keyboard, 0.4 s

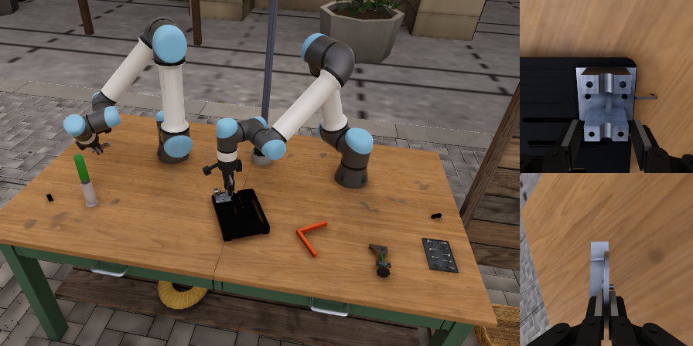R -685 944 1435, -7 76 65, 61 55 -57, 4. L -94 969 1202, 1 100 0, -28 0 96, 49. Camera 1048, 2 60 80, 100 -3 0

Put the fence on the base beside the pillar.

R> d80 r18 s36 i2 e25 j6 x4 L> a11 r44 w3 e12 j4
